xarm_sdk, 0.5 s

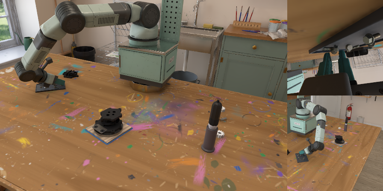R 244 -402 27, -83 4 -56, -5 -100 0, 17. Camera 1057 463 545, -80 -37 -47, -43 90 3
arm.set_servo_cartesian([244.2, -401.6, 26.9, 179.8, 55.9, -3.2])
arm.set_gripper_position(151)

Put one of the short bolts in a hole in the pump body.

arm.set_servo_cartesian([244.2, -401.7, 23.9, 179.9, 55.9, -3.2])
arm.set_gripper_position(0)
